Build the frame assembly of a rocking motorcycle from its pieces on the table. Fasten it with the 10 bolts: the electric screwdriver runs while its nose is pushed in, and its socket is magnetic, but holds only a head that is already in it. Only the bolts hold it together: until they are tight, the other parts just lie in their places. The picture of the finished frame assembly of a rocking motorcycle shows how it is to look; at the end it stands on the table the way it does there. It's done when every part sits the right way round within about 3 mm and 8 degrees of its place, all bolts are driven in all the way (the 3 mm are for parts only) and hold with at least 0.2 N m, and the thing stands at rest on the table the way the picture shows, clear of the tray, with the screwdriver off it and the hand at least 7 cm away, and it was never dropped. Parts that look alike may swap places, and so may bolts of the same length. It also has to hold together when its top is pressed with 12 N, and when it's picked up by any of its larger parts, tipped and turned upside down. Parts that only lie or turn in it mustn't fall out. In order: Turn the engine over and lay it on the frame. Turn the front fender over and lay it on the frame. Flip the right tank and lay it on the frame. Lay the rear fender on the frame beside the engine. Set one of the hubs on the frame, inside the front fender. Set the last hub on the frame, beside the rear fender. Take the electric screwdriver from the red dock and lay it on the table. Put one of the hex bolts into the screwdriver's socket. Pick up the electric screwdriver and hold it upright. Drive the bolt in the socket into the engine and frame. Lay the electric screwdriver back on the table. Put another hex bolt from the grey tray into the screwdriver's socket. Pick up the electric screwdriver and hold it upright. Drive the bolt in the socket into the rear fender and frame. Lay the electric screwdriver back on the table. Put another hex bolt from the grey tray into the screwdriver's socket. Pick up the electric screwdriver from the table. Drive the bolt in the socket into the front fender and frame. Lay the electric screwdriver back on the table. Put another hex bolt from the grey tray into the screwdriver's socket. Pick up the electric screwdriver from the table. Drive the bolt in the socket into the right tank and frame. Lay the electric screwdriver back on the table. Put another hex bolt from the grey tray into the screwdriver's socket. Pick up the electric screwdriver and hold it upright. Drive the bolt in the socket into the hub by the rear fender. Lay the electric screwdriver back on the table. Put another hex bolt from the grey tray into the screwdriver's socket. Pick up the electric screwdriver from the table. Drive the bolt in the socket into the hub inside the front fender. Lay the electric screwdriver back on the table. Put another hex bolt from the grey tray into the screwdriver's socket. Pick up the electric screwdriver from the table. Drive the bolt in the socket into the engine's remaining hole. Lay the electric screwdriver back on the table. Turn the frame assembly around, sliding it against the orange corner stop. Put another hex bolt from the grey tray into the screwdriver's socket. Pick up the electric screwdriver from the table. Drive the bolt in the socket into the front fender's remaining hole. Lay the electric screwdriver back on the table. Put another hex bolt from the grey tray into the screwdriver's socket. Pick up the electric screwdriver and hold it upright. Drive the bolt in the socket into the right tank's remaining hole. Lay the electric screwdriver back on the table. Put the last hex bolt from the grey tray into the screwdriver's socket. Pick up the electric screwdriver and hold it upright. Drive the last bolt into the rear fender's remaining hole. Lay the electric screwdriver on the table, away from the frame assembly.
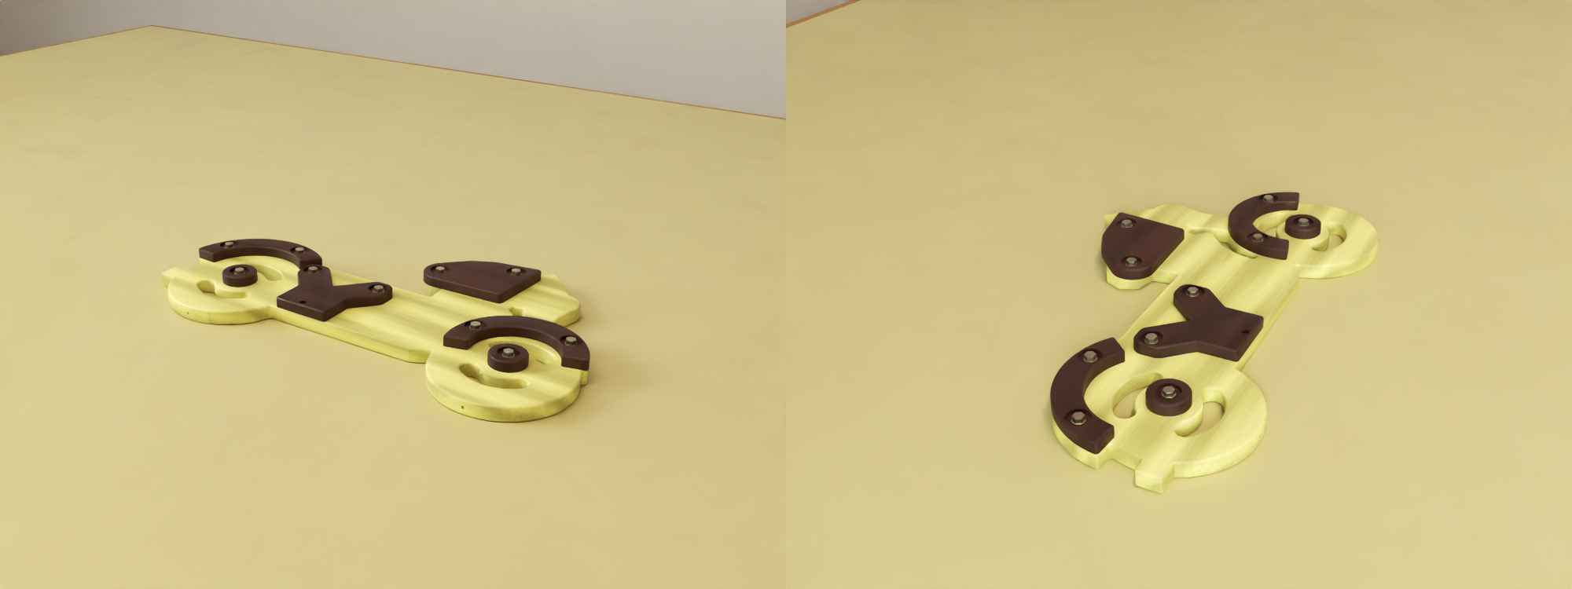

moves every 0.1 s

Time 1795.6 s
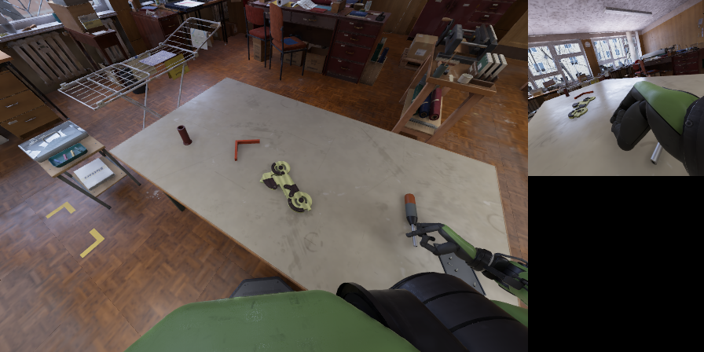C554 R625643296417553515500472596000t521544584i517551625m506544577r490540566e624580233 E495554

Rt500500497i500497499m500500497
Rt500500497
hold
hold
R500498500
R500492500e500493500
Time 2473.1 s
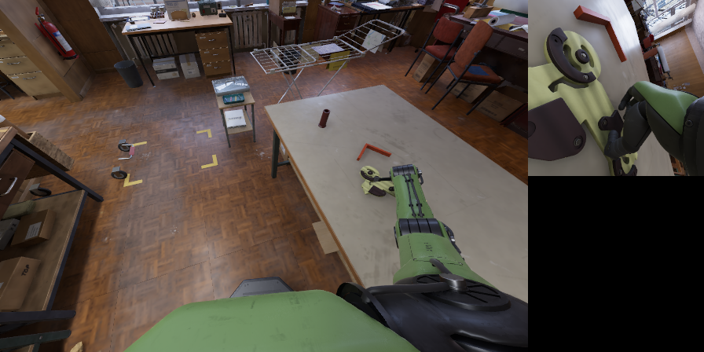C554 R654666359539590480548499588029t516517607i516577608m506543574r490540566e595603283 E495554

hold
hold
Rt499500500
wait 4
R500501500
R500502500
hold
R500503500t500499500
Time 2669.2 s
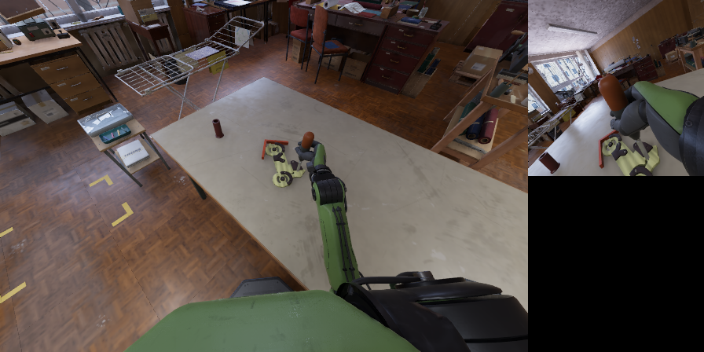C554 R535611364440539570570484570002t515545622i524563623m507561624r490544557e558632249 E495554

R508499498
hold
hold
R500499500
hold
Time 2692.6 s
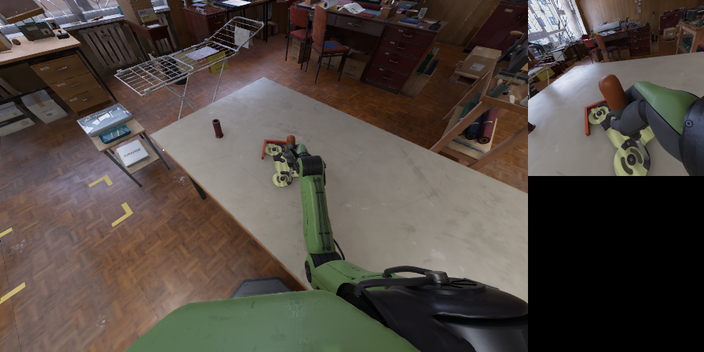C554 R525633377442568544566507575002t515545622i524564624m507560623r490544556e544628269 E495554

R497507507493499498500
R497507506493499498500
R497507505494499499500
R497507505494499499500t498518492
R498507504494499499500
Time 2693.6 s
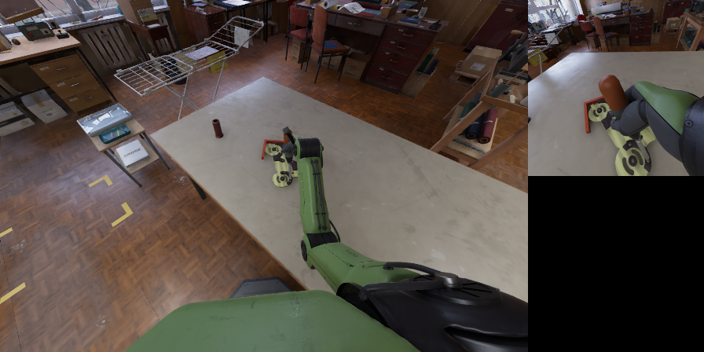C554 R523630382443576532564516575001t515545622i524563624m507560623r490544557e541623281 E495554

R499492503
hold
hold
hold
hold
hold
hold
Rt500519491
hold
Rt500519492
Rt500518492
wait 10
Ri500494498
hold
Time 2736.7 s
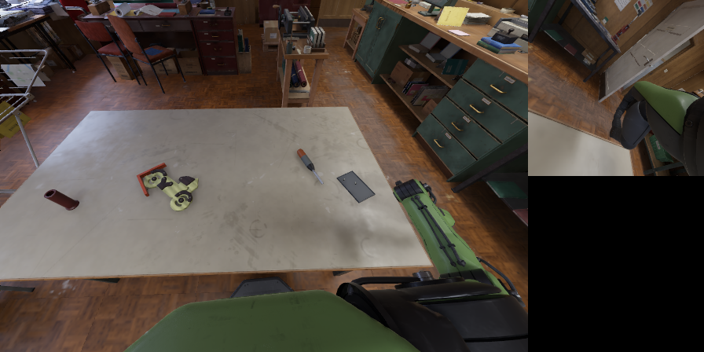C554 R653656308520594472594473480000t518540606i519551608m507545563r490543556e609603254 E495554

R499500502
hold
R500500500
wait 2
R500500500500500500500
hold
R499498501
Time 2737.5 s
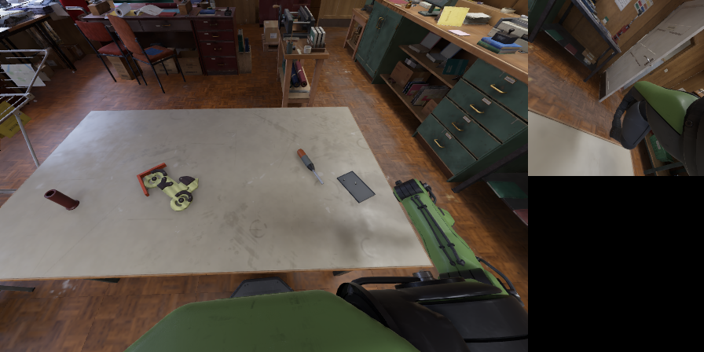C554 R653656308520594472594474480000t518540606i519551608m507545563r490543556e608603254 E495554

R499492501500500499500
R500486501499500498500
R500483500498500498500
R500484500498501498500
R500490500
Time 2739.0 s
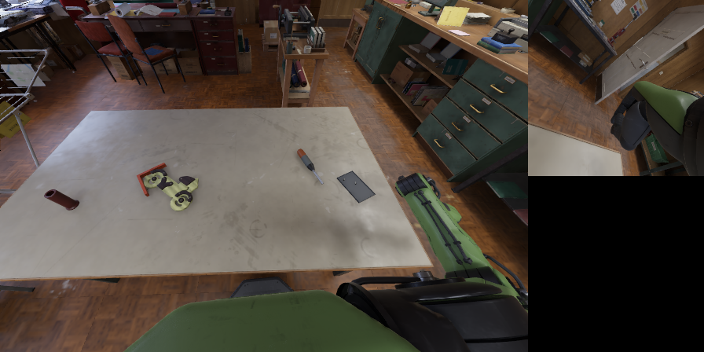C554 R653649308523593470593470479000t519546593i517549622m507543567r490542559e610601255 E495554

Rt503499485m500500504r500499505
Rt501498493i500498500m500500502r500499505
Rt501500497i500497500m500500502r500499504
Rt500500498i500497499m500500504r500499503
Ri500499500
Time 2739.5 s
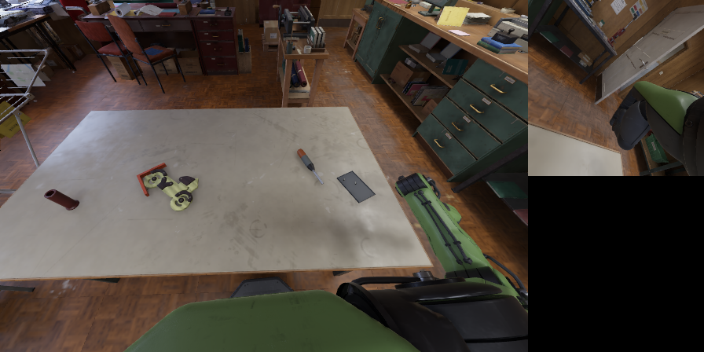C554 R653649308523593470593470479000t521544581i518545623m506543573r490540566e610601255 E495554

Ri500502501
hold
R499500502501499500500
R495502508501496502500
R491505515502493504500
R486506522503489505500
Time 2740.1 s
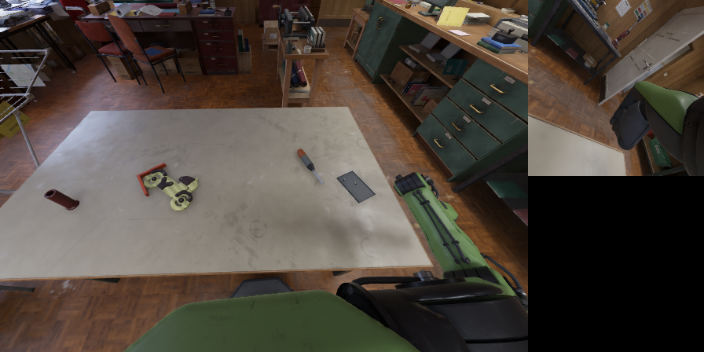C554 R651650312522594472595473484000t521544581i518548625m507543574r490540566e610602255 E495554

R483507528504487506500
R479506531505485506500
R478505533506484506500
R476503533506484506500
R476502533506484505500
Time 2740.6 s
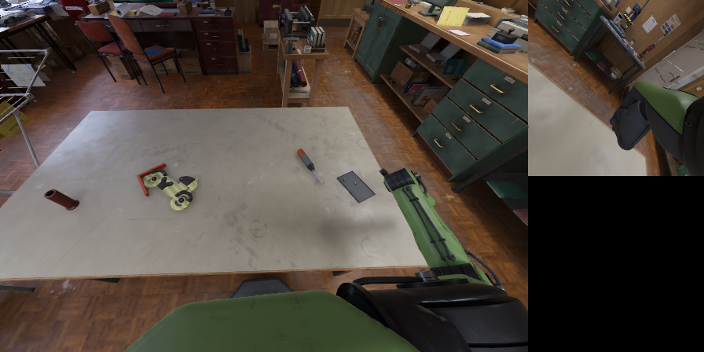C554 R642652326518597484598483506000t521544581i518548625m507543574r490540566e606606258 E495554

R476501533506484505500
R476502532507484504500
R474501532508484504500
R473500533508484504500
R472500533508484503500
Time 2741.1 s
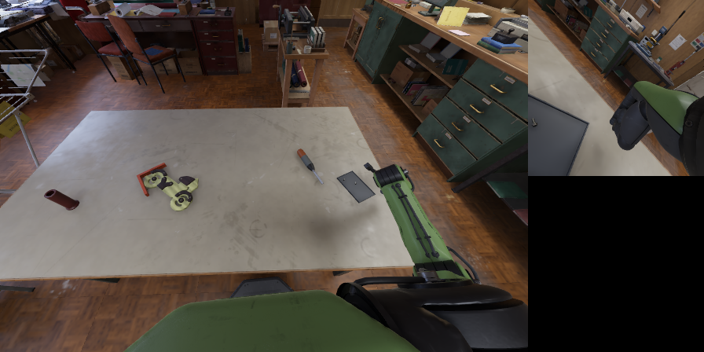C554 R627653345511599502593489535000t521544581i518548625m507543574r490540566e600610260 E495554

R472501531508484503500
R472502530508486503500
R475503527508488503500
R482510519506492503500
R489514511503495503500
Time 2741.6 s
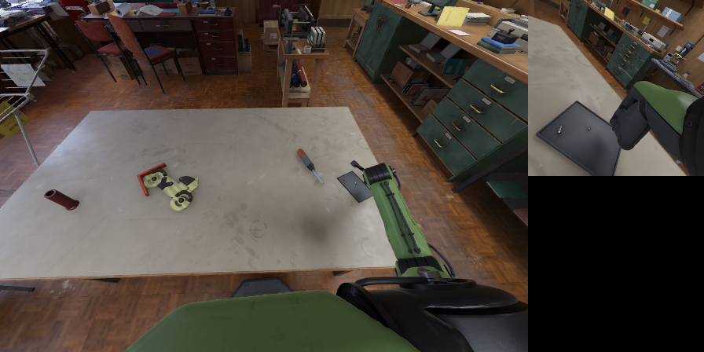C554 R614655359504599516583488554000t521544581i518548625m507543574r490540566e594614263 E495554

R495510505
R498503502
hold
hold
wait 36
R499501501
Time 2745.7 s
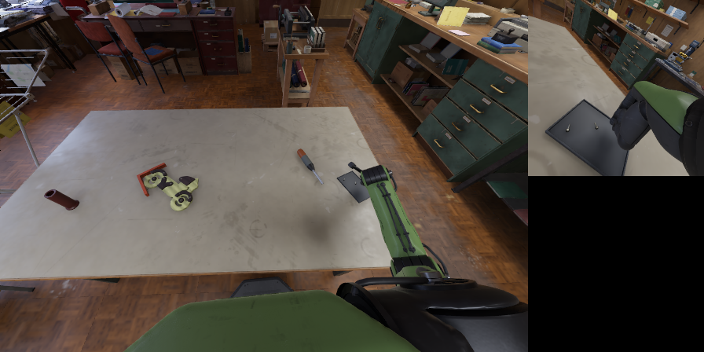C554 R613657360502599517583489555000t521544581i518548625m507543574r490540566e593615264 E495554

R497506505500499501500
R495512508500499502500
R496515507500499503500
R497514505500499502500
R496509502500498501500
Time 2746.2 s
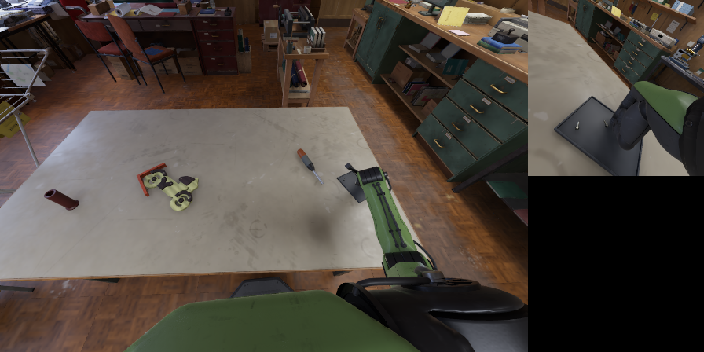C554 R611663363498599517582492556000t521544581i518548625m507543574r490540566e589616266 E495554

R494503501
R493500500500498500500
R492500500500498500500
R492500501500497500500
R492500503500497500500
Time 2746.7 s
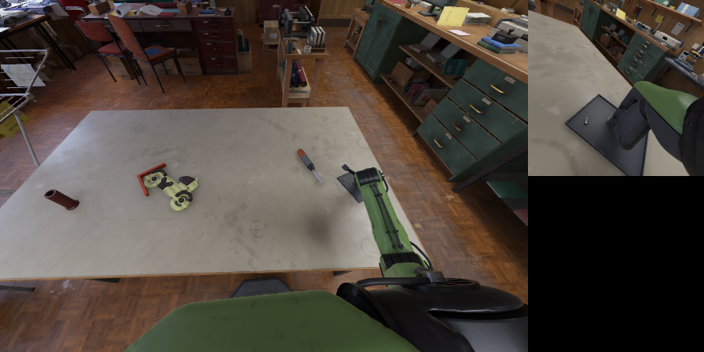C554 R607664363497599517579492560000t521544581i518548625m507543574r490540566e588617266 E495554

R493500504500497500500
R494500505500498500500
R496500506500498500500
R497500508500498500500
R498500508500498500500
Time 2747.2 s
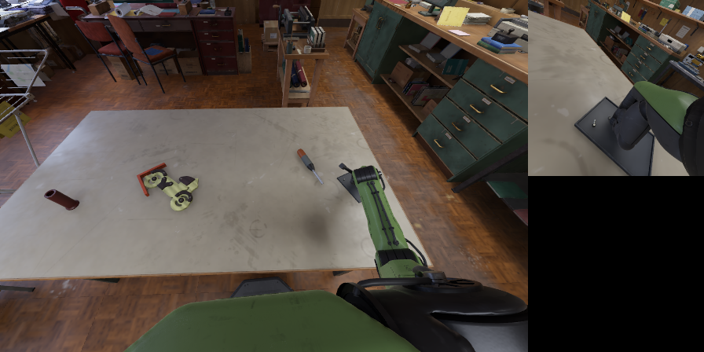C554 R605664367497599516577492563000t521544581i518548625m507543574r490540566e586618268 E495554

R498499507
R499494503
R501488500500500499500
R505481497501501498500
R508478494501502497500
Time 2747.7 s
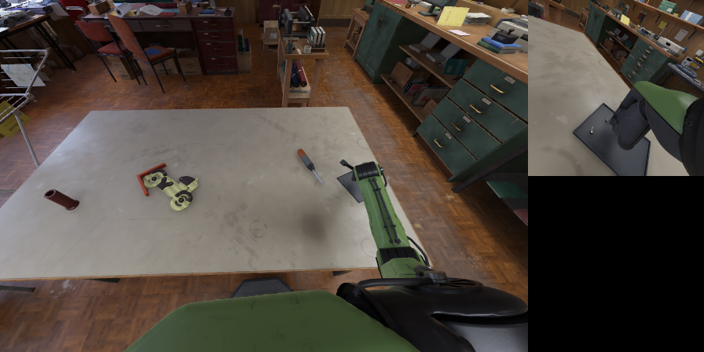C554 R606658367499598517577490563000t521544581i518548625m507543574r490540566e586617269 E495554

R510478494500502496500
R509483494500502497500
R505490497500501498500
hold
hold
hold
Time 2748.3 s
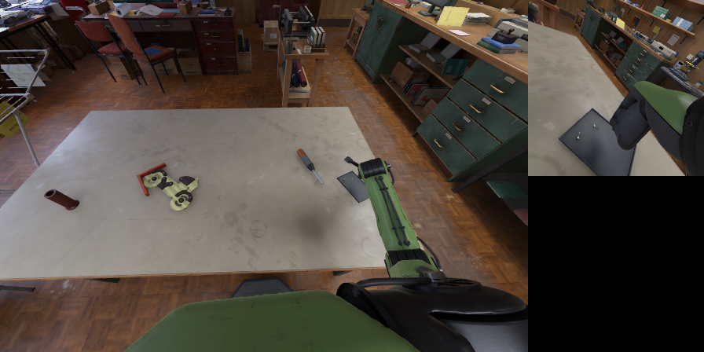C554 R609652365503598517578487562000t521544581i518548625m507543574r490540566e590615267 E495554

hold
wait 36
R500499499501499499500
R500498496502496497500
R500497494503492495500
R499496492504489493500
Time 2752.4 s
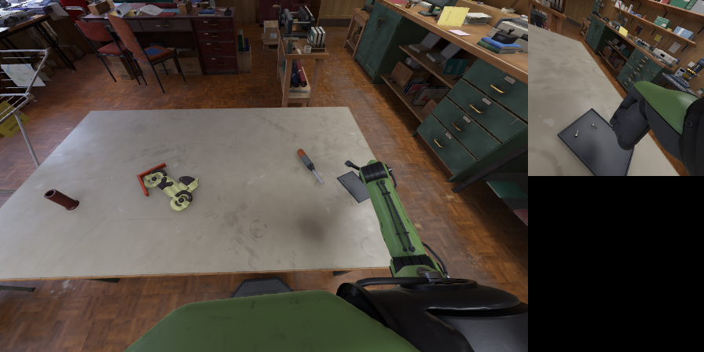C554 R609651364506598521572481567000t521544581i518548625m507543574r490540566e592615264 E495554

R496495490504487493500
R493495489505486493500
R490494489505485493500
R488494488504485493500
R487495489503486494500
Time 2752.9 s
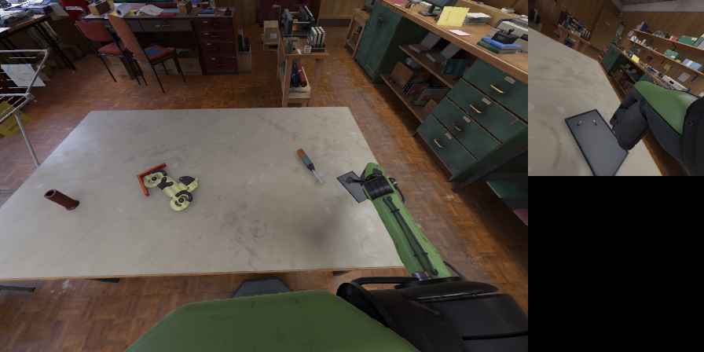C554 R605648358512594531549468581000t521544581i518548625m507543574r490540566e600613252 E495554

R488497491503489496500
R491499494502493498500
R495500497
hold
R499501500500500500500
hold
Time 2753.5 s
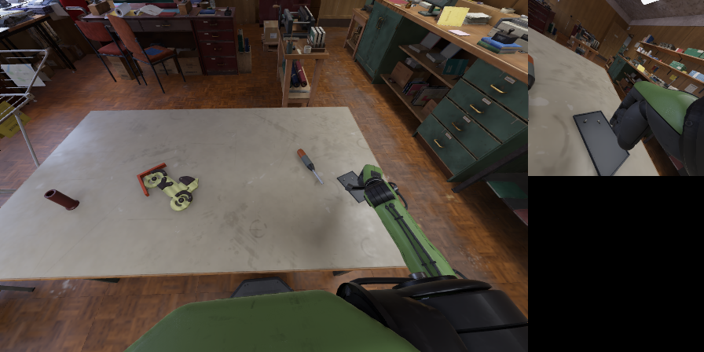C554 R602647356512593534541465584000t521544581i518548625m507543574r490540566e602611247 E495554

R500500500
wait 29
Rt500500506i499507502
Rt499493527i498520504
Rt496470542i497540503
Rt495452535i498548498
Rt496452515i500534496
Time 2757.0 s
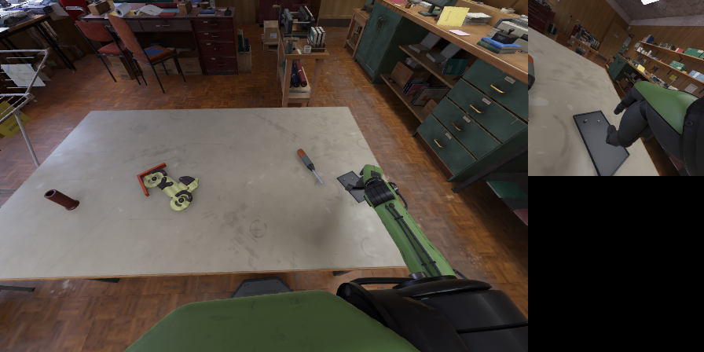C554 R602647356512593534541465584017t518528617i515577629m507543574r490540566e602611247 E495554

Rt499472501
Rt500488498i501509497
Rt500495499
hold
hold
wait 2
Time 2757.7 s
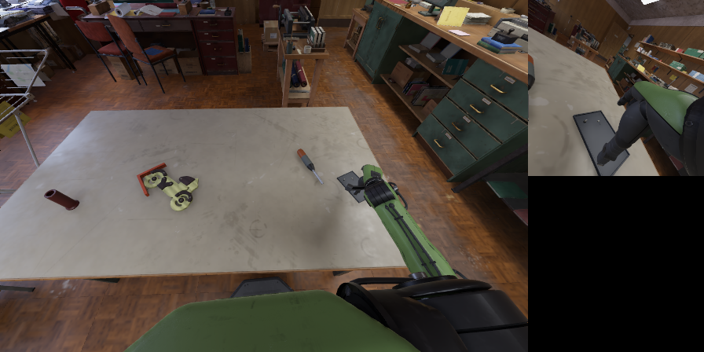C554 R602647356512593534541465584069t515488623i516601625m507543574r490540566e602611247 E495554

R502501502500501500500t499512501i499494500
R505503504499504502500t500516500i500489500
R509506508498508503500t500515497
R512508510498511504500t500511492i500496498
R513510512497512506500t501512484i500493488
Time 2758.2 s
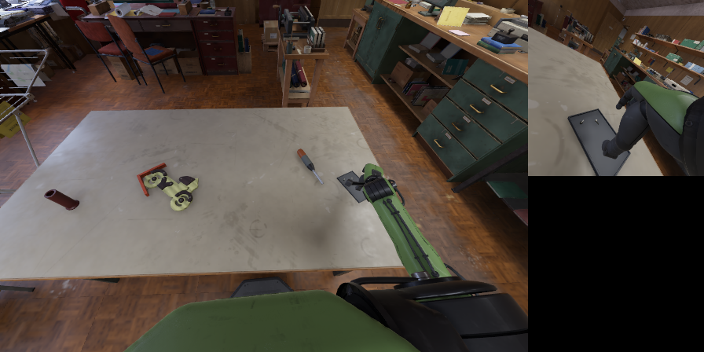C554 R606650359511595530550468580045t515506621i516590625m507543574r490540566e599613251 E495554

R512511513497513506500t500510486i500489482
R510511513496513507500t501511490i501490484
R507511513496513508500t501511497i501491493
R504510511496513508500t501512499i501490498
R501509510496511507500t501509500i502488500
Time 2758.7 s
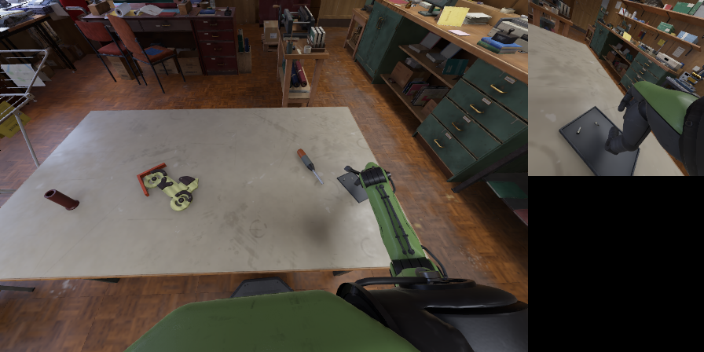C554 R609656365505597523569480569021t517523607i516574608m507543574r490540566e591616264 E495554

R499510508496508506500i501488500
R498513504497505505500i500495500
R500512502499503503500t500504500i500496500
Rt499496499i500497499m500500499
R500501500t500499499i501494498m500500497r500500497
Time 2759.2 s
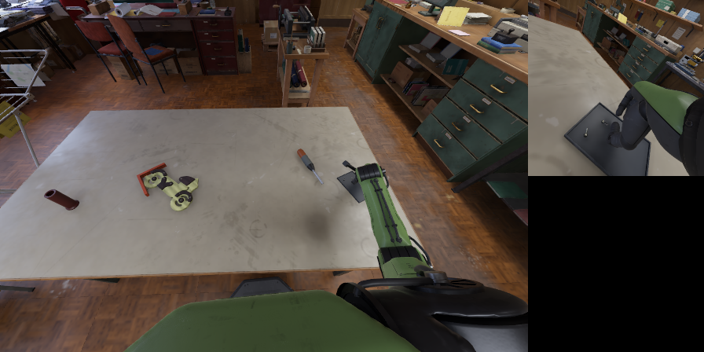C554 R609662368498598518578490562007t517531606i518561608m507543574r490540566e587616270 E495554

Rt500500499i501495498
Rm500500497r500500497
Rt500503499m500500497r500500497
Rt500503499m500500497r500500497
Rt500502500i499504502m500499503r500500504
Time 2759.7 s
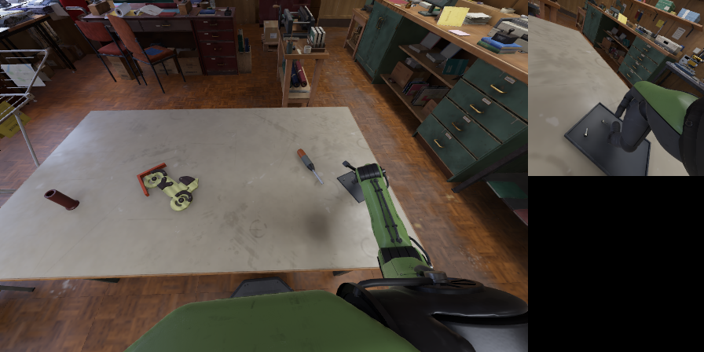C554 R609661368498598518578490562003t517532605i519556606m507543569r490540561e587616269 E495554

Rt500501501m499500505
hold
Rt500500501m500501502
hold
hold
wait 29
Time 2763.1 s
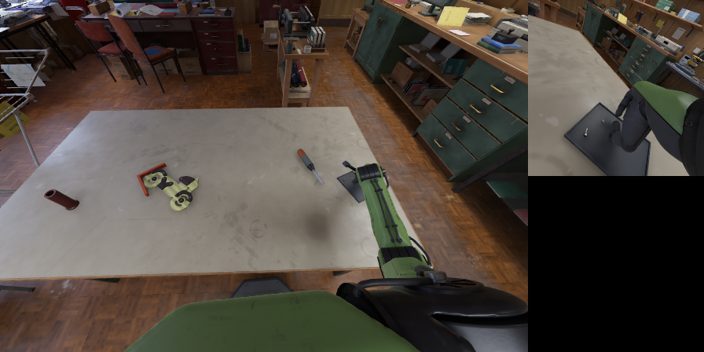C554 R609661368498598518578490562004t517533606i518561608m507544574r490540566e587616269 E495554

R497505504499500501500
R494512508499499502500
R494515508499499502500
R496515504500499502500
R498510502
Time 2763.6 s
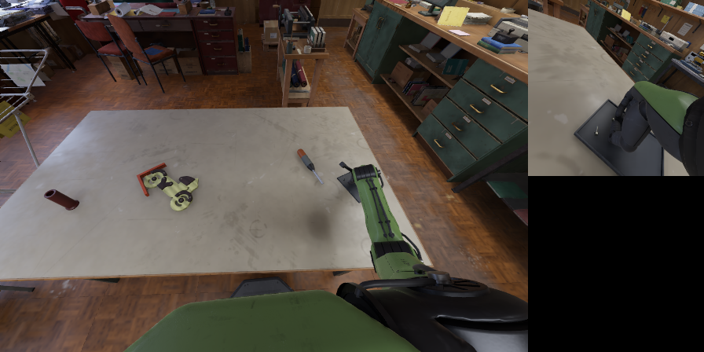C554 R607668370495598517578493563004t517533606i518561608m507544574r490540566e584617273 E495554

R500506500
R500503500
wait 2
Rt500500501i500499499
R501503499t501503499i501496498m500500499r500500499
Rt501505498i501494497m500500497r500500497
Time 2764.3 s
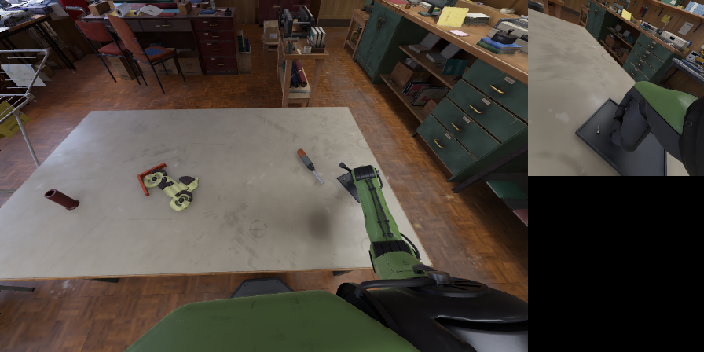C554 R607668371495598517577493563002t517535605i518560607m507544574r490540566e584617273 E495554

Rt501505498
Rt500504499i500497499m500500497r500500497
Rt500502500i500498500m500500497r500500497
Rt500502501i500498500m500500497r500500497
Ri500498500m500500497r500500497
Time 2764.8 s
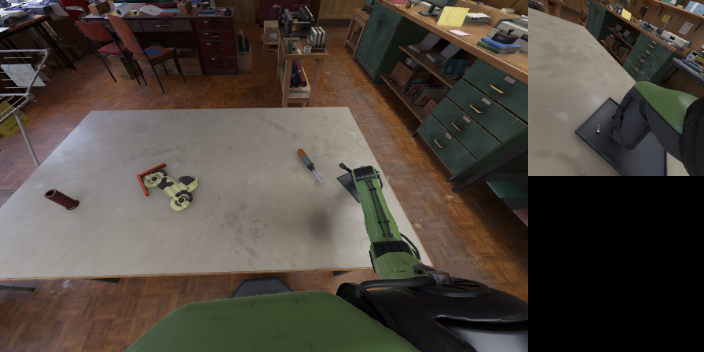C554 R607669370495598517577493563000t518540603i519554606m507544569r490540561e583617273 E495554

Rt500503500i500497499m500500497r500501497
Rm500500497
Ri501496499m500500497r500501498
Rt500503499
Rm500501498r500501498
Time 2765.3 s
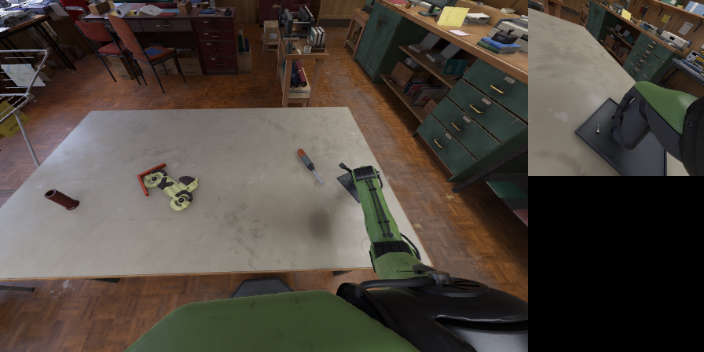C554 R607668370495598517577493563000t518541604i520554607m507544564r490542557e584617273 E495554

Rt500504499
R500501500i500496498m500501499r499501499
hold
hold
R500501500
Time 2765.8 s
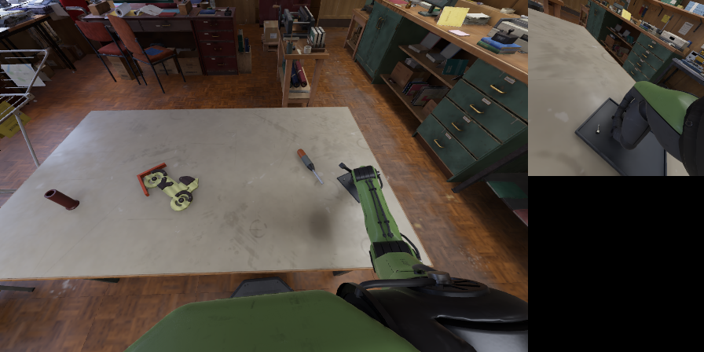C554 R607668370495598517577493563000t518541604i519554607m507545563r489543556e584617273 E495554

R500496500
R500491499500500499500t501503499
R500483500500500498500i501497498
R500478500500500498500t501502499
R500476501501499497500t500502499
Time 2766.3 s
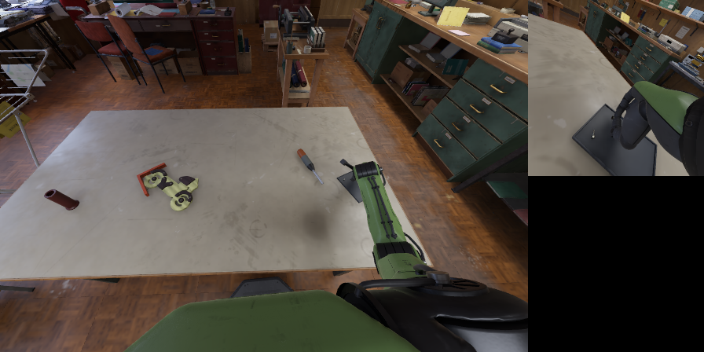C554 R607661370497598517577491563000t518541605i519554607m507545563r489543556e585616272 E495554

R499479500502498497500i500497499
R499488500m500500501r500500501
R500496500
hold
hold
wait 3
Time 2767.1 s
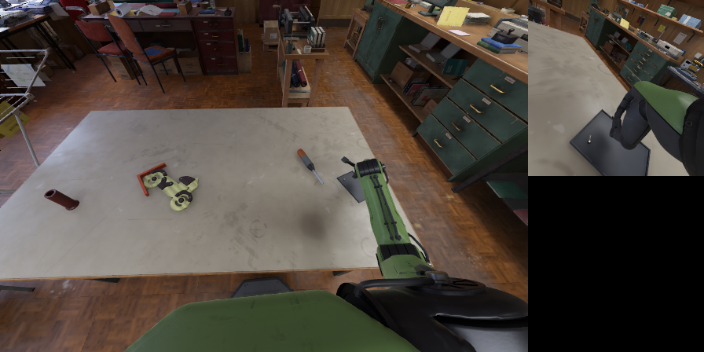C554 R607657370499598519576489564000t518541605i519553607m507545564r489543557e587616271 E495554

hold
hold
hold
hold
Rm500500501
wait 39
Rt501502499
hold
hold
hold
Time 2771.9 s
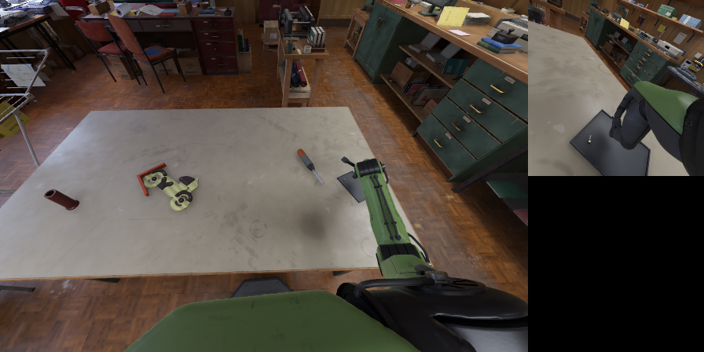C554 R607657370499598519576489564000t518541605i519553607m507545564r489543557e587616271 E495554

Ri500498499
hold
hold
Rt500503499
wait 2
Ri501497498
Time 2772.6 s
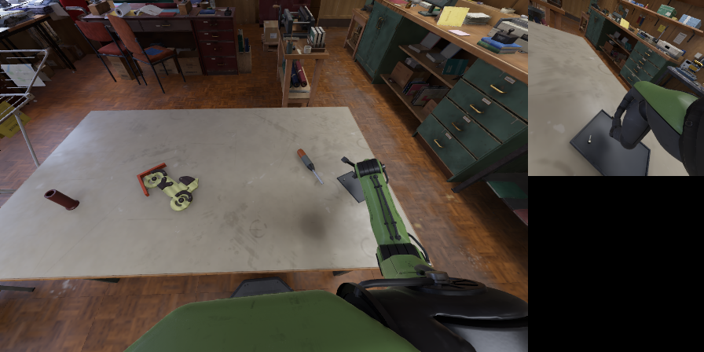C554 R607657370499598519576489564000t518541605i519554608m507545564r489543557e587616271 E495554

hold
hold
hold
hold
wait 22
R495500501500501501500
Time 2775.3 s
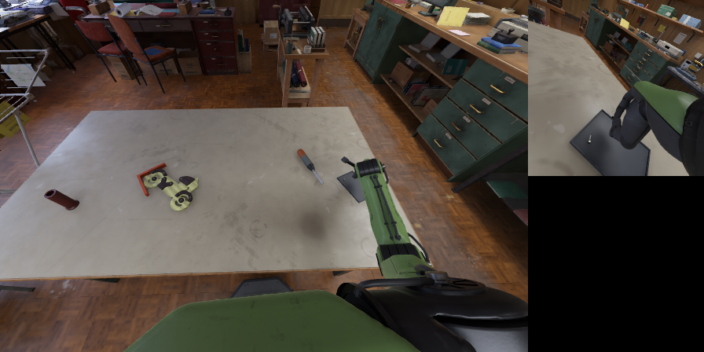C554 R607657370499598519576489564000t518541605i519554608m507545565r489543557e587616271 E495554

R487500502499501503500
R478501503498501505500
R470501503497502506500
R465500503497502508500
R462499504497502508500
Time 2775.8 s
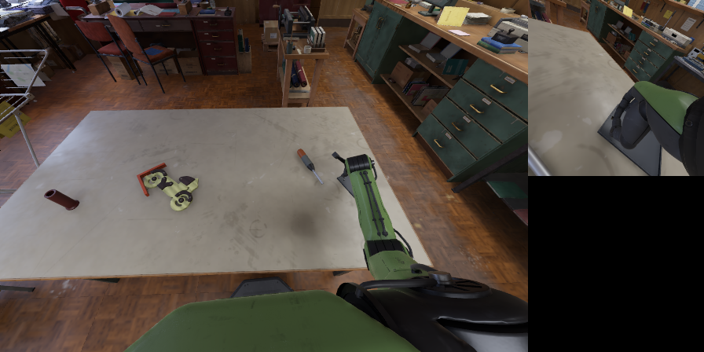C554 R593657371489598515579500562000t518541605i519554608m507545565r489543557e580618274 E495554

R465499504497501507500
R470498503497501506500
R479498502498500504500
R489499502499500502500
hold
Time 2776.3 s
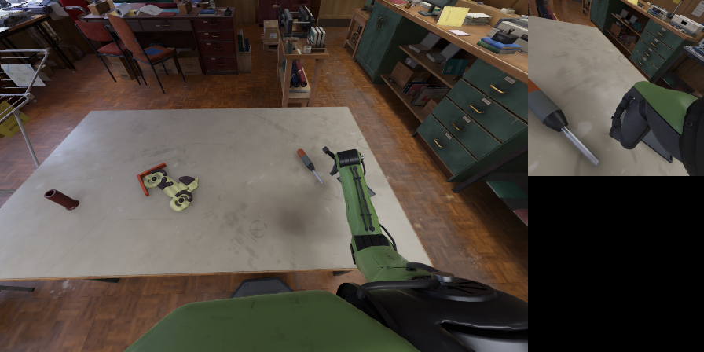C554 R582656372481598511579508561000t518541605i519554608m507545565r489543557e573619278 E495554

hold
R500500500
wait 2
B500500498
R504500497500501500500 B500500487
R514501492500504499500 B500500469
R526502485500507497500 B500500451
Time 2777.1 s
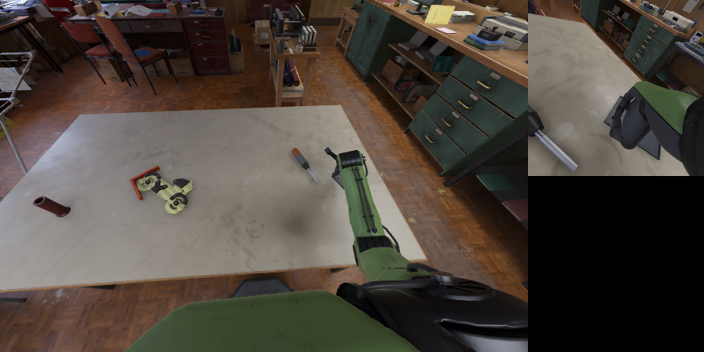C554 R584657371483598511580507559000t518541605i519554607m507545565r489543557e575619277 E495554

R533502481500508497500 B500500440
R529502482500508497500 B500500435
R518501487501505498500 B500500437
R505500495t501503498 B500500447
R492498505500498501500i500497499 B500500462
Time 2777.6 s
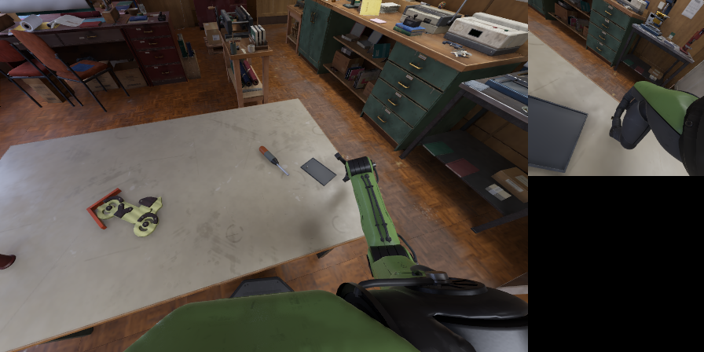C554 R595657365488598514586504551000t518541605i519554607m507545565r489543557e581619272 E495554

R479498514499494502500 B500500482
R470498519499492503500
R469498519500492503500
R477498513500494502500
R488499506500497501500
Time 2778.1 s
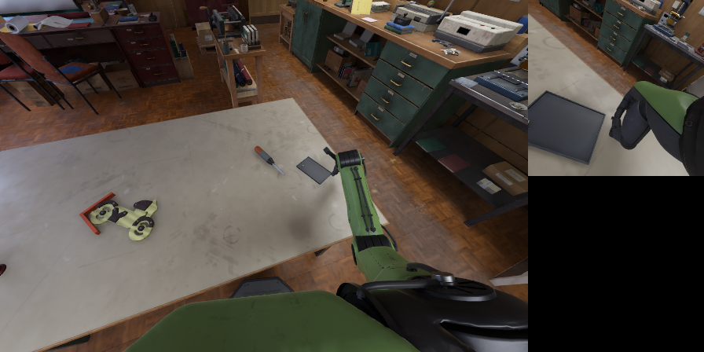C554 R582657372482598511579508560000t518541605i519553608m507545565r489543557e574619278 E495554

R496499502
hold
R499500500500500500500
hold
hold
R500500500
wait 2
Rt500504498
hold
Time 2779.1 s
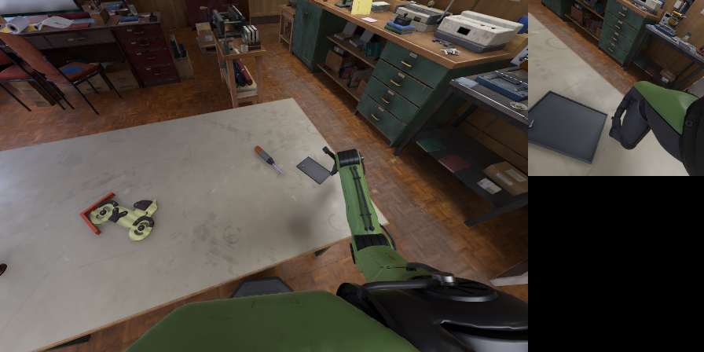C554 R582657372481598511579508561000t518541605i519553608m507545565r489543557e573619278 E495554

R493500500499500501500
R483501500498500503500
R472501500497501506500
R463500500496501508500
R456499500495500509500
